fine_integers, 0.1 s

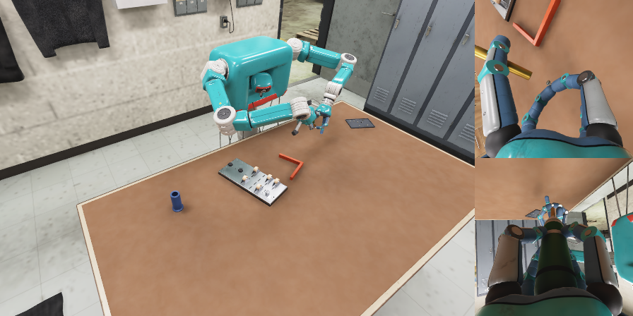R 467 -44 246, -23 74 -63, -73 30 61, 28, tips 0 -21 121, 22 0 122, 0 20 123, -19 0 122. L 434 79 126, 16 -62 -77, -99 -9 -14, 0, tips 0 5 111, 76 0 122, 0 -6 111, -76 0 122. Base. Camera 1071 -954 895, -60 48 -65, 63 78 0
46734,-4422,24582,-12449,24080,12653,2756,0,-2143,12149,2160,0,12200,0,1953,12304,-1935,0,12201,43403,7869,12622,19124,-18445,8275,0,0,514,11054,7551,0,12177,0,-580,11066,-7552,0,12158,0,0,0

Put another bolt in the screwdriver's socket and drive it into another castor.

46701,-4432,24637,-12170,24238,12714,1280,0,860,10149,-2144,-300,8400,100,-2350,8583,2166,-300,8684,43618,7384,13078,19119,-18444,8301,0,0,-66,10613,7517,0,12192,0,321,10274,-7521,0,12171,2,-1,-4
